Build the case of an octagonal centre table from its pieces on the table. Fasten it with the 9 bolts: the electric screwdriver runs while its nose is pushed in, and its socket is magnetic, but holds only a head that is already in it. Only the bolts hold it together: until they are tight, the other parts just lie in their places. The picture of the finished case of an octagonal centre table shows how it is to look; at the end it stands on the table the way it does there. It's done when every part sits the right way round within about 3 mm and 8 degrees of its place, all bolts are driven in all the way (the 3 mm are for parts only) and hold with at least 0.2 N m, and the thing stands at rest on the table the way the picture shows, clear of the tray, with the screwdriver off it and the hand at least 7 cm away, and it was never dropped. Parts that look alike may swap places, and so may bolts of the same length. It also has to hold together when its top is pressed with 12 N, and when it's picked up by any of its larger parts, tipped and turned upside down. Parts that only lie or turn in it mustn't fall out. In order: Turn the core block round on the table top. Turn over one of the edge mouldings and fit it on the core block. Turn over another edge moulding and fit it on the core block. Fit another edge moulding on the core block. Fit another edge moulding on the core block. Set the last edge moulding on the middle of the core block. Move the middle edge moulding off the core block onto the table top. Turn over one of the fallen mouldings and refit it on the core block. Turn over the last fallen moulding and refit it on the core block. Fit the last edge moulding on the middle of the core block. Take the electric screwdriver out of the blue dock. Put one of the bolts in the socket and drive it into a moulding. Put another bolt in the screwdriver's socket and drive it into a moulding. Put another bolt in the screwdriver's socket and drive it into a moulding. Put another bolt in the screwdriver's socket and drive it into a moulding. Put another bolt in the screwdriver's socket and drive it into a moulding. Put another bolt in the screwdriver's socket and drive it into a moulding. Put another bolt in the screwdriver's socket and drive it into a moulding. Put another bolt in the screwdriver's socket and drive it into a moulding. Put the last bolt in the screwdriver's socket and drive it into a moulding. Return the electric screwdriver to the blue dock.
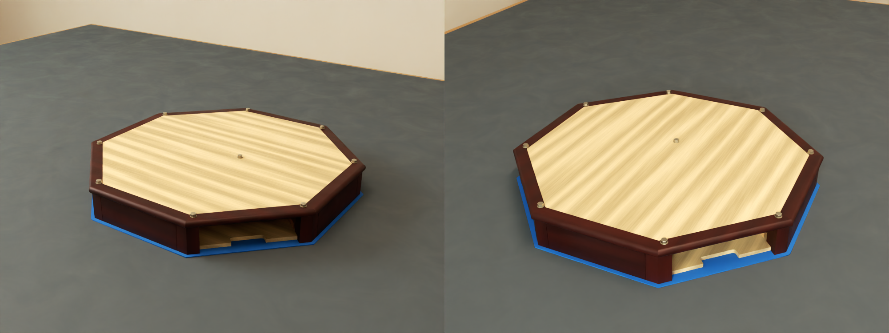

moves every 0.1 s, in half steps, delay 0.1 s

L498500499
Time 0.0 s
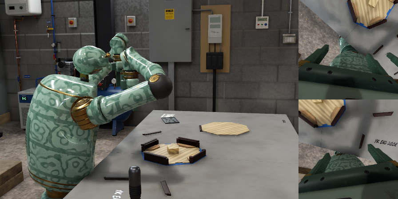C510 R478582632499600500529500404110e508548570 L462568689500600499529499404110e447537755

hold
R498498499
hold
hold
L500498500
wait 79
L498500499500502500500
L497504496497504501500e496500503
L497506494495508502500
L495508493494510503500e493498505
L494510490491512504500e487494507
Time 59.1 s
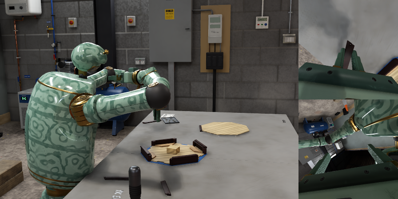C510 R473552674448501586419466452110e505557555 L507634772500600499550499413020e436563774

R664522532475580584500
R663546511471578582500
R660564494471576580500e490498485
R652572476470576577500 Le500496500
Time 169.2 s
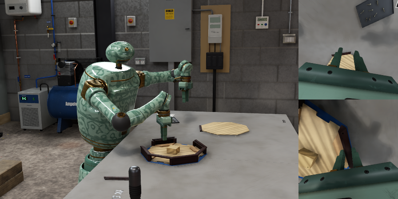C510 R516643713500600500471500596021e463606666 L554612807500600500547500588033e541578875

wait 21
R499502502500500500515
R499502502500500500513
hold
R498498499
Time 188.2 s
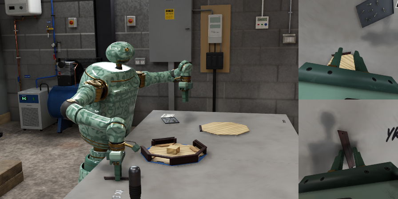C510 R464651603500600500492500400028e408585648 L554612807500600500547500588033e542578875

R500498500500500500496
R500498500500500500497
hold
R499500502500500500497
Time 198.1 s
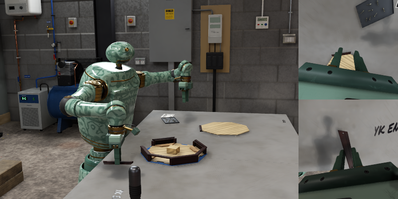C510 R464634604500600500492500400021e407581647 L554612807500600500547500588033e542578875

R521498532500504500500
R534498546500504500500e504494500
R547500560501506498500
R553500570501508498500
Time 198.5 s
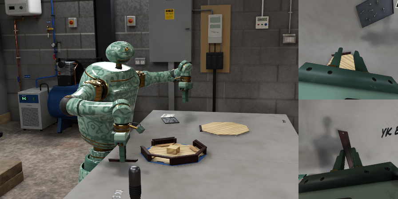C510 R472633613500600500488500401021e408580647 L554611807500600500547500588033e541577875

R554500577502508501500
R556494578502508501500
R556494578501508498500
R557496576501508498500
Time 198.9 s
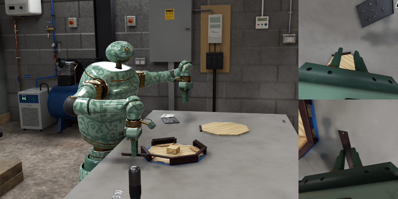C510 R484633630500600500482500402021e413581647 L554612807500600500547500588033e541578875

R557498574500508500500
R557498576502508501500e549494497
R557498579503508499500
R558500577501508498500
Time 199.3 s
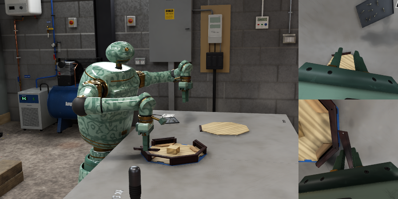C510 R496633647499600500476500403021e424580646 L554612807500600500547500588033e542578875

R557500576500508500500
R556498578500508500500
R556496578500508500500
R554496577501508498500
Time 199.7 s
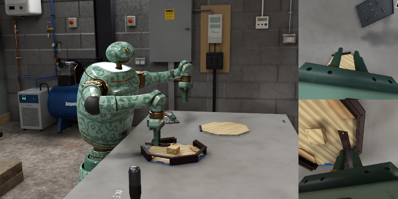C510 R509633664499600500469499405021e439580648 L554612807500600500547500588033e542578875

R555496575501508498500
R555496575501508498500
R555498575500508500500
R555500575500508500500
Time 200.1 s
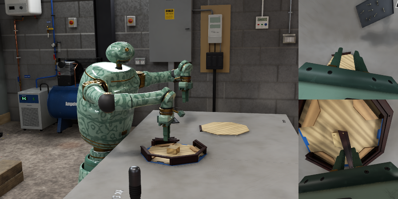C510 R521632680499600500463499407021e454578654 L554612807500600500547500588033e542578875

R557500576501508498500
R557498576499508497500
R556498578499508497500
R556498578501508498500
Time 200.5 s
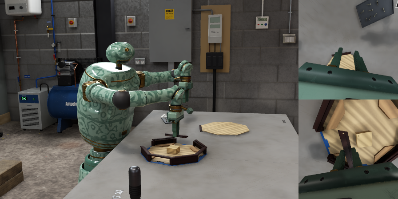C510 R533633697499600499457499410021e470577664 L554612807500600500547500588033e542578875

R550502568501506498500
R541510559501504498500
R529518543501504498500
R519526524
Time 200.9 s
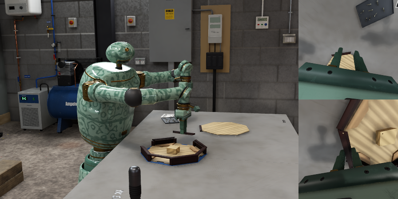C510 R543636711499600500453500412021e480578674 L554612807500600500547500588033e542578875

R509526509
R502518501
R500510500
hold
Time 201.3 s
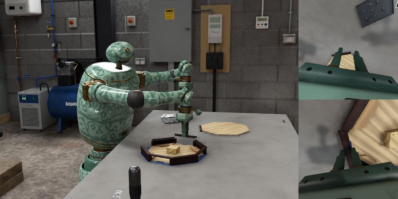C510 R544639711500600500453500411021e481581676 L554612807500600500547500588033e542578875

hold
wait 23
R497500501
R497502501
R498506499
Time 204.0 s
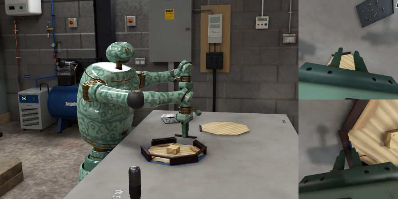C510 R544640711500600500454500411021e481581676 L554612807500600500547500588033e542578875

R498508499
R498508499
R498508499
R498506499500502500500
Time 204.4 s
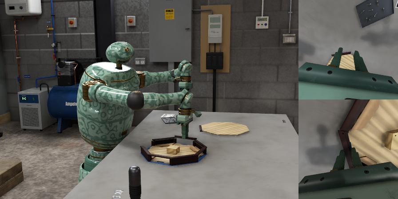C510 R544642711500600500454500411021e481582675 L554612807500600500547500588033e542578875

R498504499
R496502498
R497502496
R497502496
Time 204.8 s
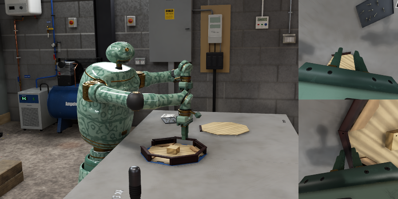C510 R544643711500600500453500412021e481583675 L554612807500600500547500588033e542578875

hold
R496500498
R498502499
R498502499
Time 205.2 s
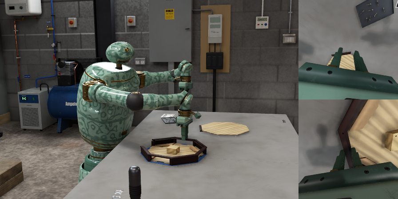C510 R543643710500600500453500412021e480583675 L554612807500600500547500588033e542578875

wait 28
R500500500
hold
hold
hold
hold
hold
hold
hold
hold
hold
hold
hold
hold
hold
hold
hold
hold
hold
hold
hold
hold
hold
hold
hold
hold
hold
R502502501
hold
hold
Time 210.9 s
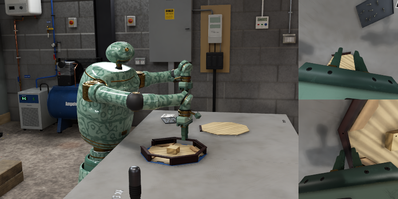C510 R543643710499600500453500412021e481583675 L554611807500600500547500588033e542578875

hold
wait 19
R500500500498500499515
R500500500498500499512
R499500502
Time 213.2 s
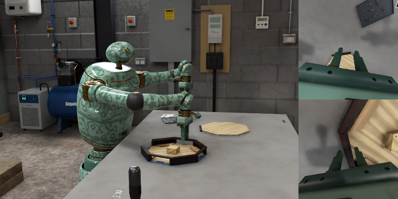C510 R544643710500600499453499412033e481583675 L554612807500600500547500588033e542578875

R499494502
R499486502
R499472502
R499458502
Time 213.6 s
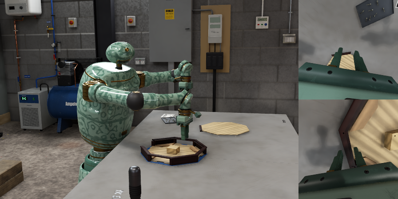C510 R544640710500600499453499412033e481581675 L554612807500600500547500588033e542578875

R500454500
R498456499
R498464499
R499474502
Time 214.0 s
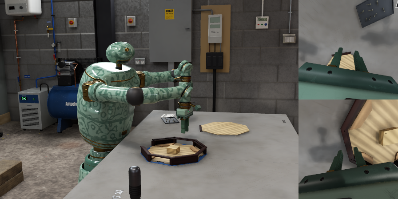C510 R544631710500600499453499412033e481575675 L554612807500600500547500588033e542578875

R499486502
hold
hold
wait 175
B500501501
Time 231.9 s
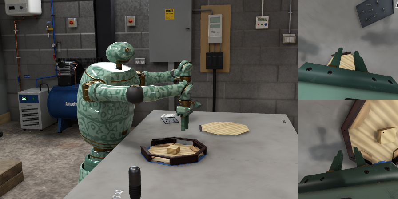C510 R544630711500600499453499412033e481574675 L554612807500600500547500588033e542578875

B503508508
B508519518
B510526525
B510526525
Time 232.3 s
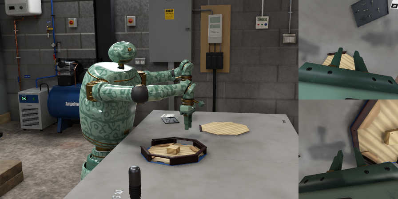C510 R553630722500600499457499410033e492574683 L559612818500600500543500590033e543578886

B508519519
B504509509
hold
B501502501
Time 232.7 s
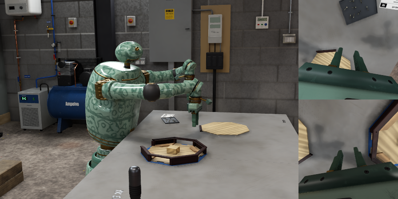C510 R560630729500600499460499408033e500574689 L562612826500600500540500592033e544578893

B501503502
B501503503
B502504504
B502505505
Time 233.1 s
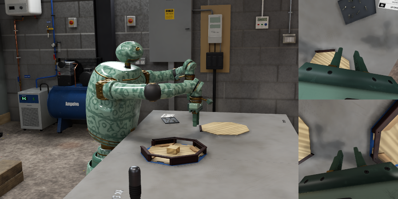C510 R561629732500600499461499408033e502574691 L563611829500600500539500592033e544578895

B502506506
B503507507
B503507507
B503508507
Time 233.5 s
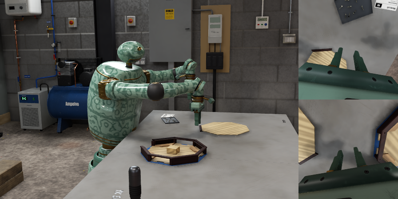C510 R565630737500600499463499407033e506574694 L564612833500600500537500593033e545578900

B504509508
B504509509
B504509509
R498498499 B504510509
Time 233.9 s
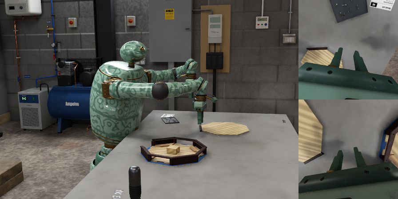C510 R570630744500600499466499406033e512574699 L567611841500600500535500594033e545578906

B504510510
B504509510
B504509509
B504510509
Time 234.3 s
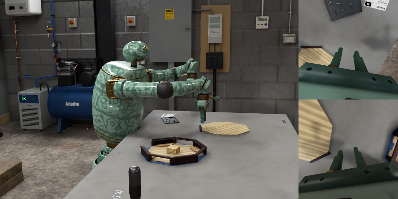C510 R574630750500600499468499405033e518574705 L568612847500600500532500595033e545578912

B504510509
B504509509
B503508508
B503508508
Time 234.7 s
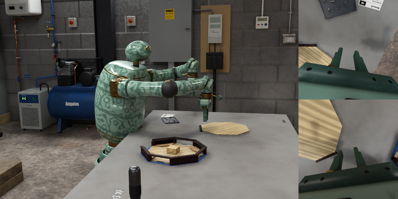C510 R579630757500600499471499404033e524574710 L570612854500600500530500596033e545578918

B503508507
B503507506
B502506506
B502505505
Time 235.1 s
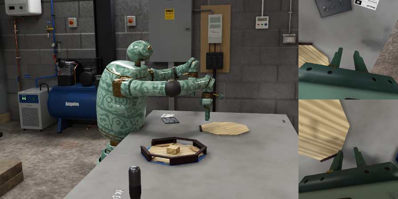C510 R582630763500600499473499404033e528574714 L572612859500600500528500596033e545578923

B502504504
B501503503
B501502502
hold
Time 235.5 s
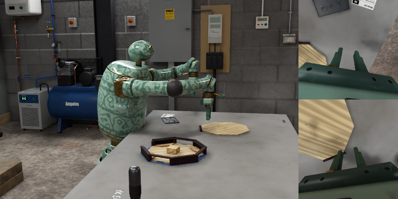C510 R583629765500600499473499404033e530574716 L572612861500600500527500596033e545578925

hold
hold
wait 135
B498499507
B495496523
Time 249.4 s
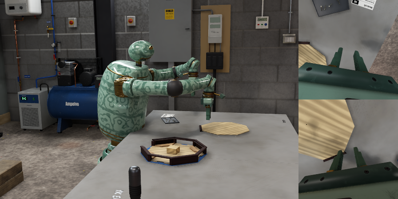C510 R584630766500600499474499403033e531574717 L571612862500600500526500597033e544578926

B492493538
B490492545
B490494541
B494496528
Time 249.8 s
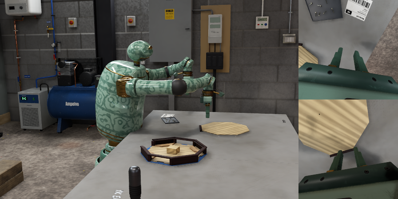C510 R584629781500600499486499401033e537574726 L560611875500600500514500599033e526578935

hold
hold
hold
hold
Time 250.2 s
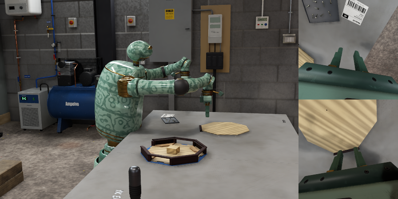C510 R584629783500600499488499401033e539574727 L559611877500600500512500599033e523578936

hold
hold
hold
hold
hold
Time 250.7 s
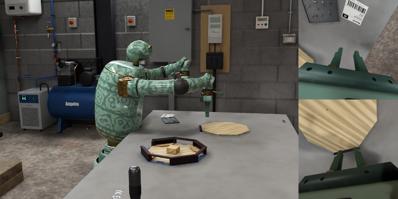C510 R584629783500600499488499401033e539574727 L559612877500600500512500599033e523578936

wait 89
L501500498500498500507
L509502491500492500500
R502498496500496500508 L519504481500484500500
R506498489500488500500 L533508468500472500500
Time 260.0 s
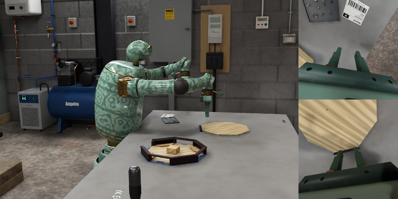C510 R584629783500600499488499401033e539574727 L560612876500600500508500600040e526578934

R513498480500474500500 L547512455500460500500
R524498465500454500500 L557514445501452498500
R532498449500438500500 L562516440499448497500
R538498439500424500500 L565518440499448497500
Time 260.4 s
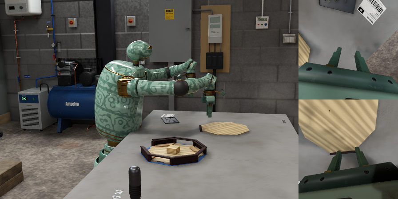C510 R590629776500600500522500402041e538577725 L573616864500600500472500596040e537578924

R540498435500418500500 L566518440501446498500
R542498434500416500500 L565516440501446498500
R544500435498414499500 L564516437499446497500
R544500435498414499500 L565518435499446497500
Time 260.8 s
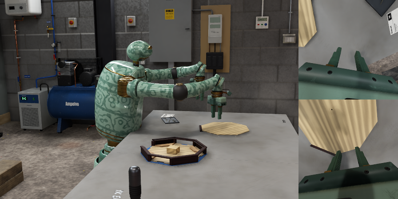C510 R599629762499600500576501435041e538582725 L588620850499600500436499577040e547578908

R541502438498420499500 L564520437499446497500
R536508447499430497500 L564520437499446497500
R529514459499442497500 L564518437499446497500
R520522472498462499500 L566520438499446497500
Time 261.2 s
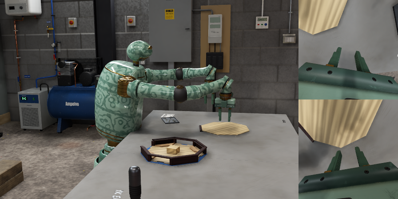C510 R607630751499600501597501478041e539585729 L600624838499600500413499550040e554578890

R510526485498480499500 L561522442500450496500
R505522496499492497500 L552526451500456496500
R502512501 L541528463499466497500
R499504502 L526532478499478497500
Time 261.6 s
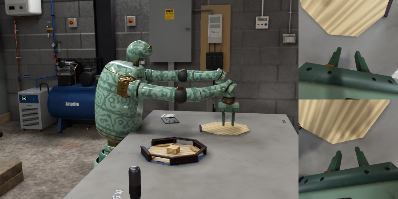C510 R609636748500600500600500492041e539587730 L613629827499600500401499516040e556579869

R499500502500500500500 L515532490499488497500
L508524498
R499498502 L503514499
hold
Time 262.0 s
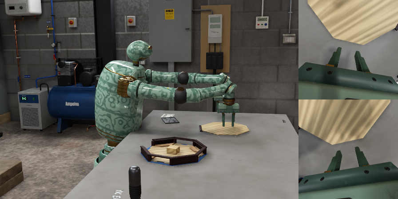C510 R609636748500600500600500492041e539587730 L616636825500600500400500508040e556582865

hold
hold
hold
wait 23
R498500499500500500533 L497500501500500500534
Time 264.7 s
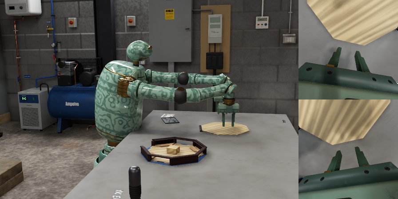C510 R609636748500600500600500492041e539587730 L616636824500600500400500509040e556582866

R497504501 L497504501
R499510502 L499510502
R499520502 L499520502
R499528502 L499530502
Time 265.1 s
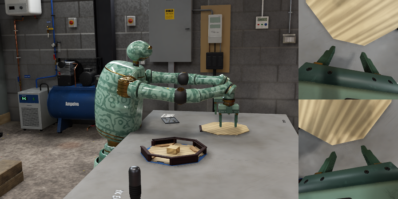C510 R609638748500600501600500492074e539588731 L616638825500600500400500508074e556583866

R497534501 L498538499
R497536501 L498540499
R499532502 L498534499
R499526502 L500526500
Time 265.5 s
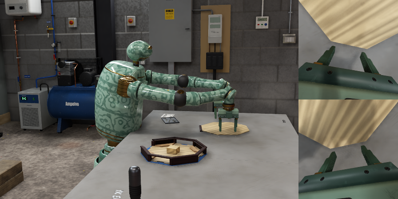C510 R609646748500600500600501492074e539592731 L616646825500600500400500508074e556588865

R499520502 L500516500
R499512502 L498512499
R499506502 L498508499
R499504502
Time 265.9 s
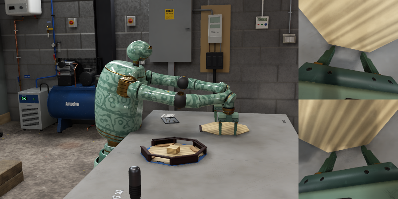C510 R609650749500600501600500492074e538594732 L616650824500600500400500509074e555589864

L498500499
hold
hold
hold
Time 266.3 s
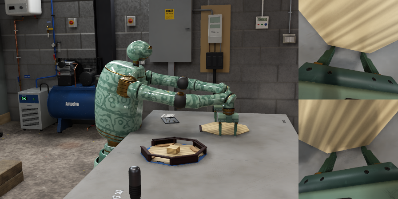C510 R609650749500600500600500491074e538594732 L616651824500600500400500508074e555590864

hold
hold
L499498502
hold
hold
hold
hold
hold
hold
L498496499
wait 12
R499498506 L498498495
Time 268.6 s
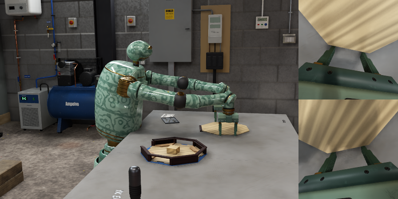C510 R609650749500600500600500492074e538594733 L616651824500600500400500508074e555589864

R500498513 L497498489
R500500516 L496498486
R500500521 L496498482
L497500480
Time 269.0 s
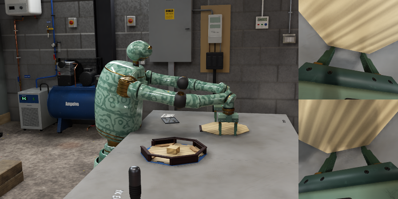C510 R609650749500600498600500491074e539594734 L616650824500600502400500509074e555589862

R501500523 L496500478
hold
hold
hold
hold
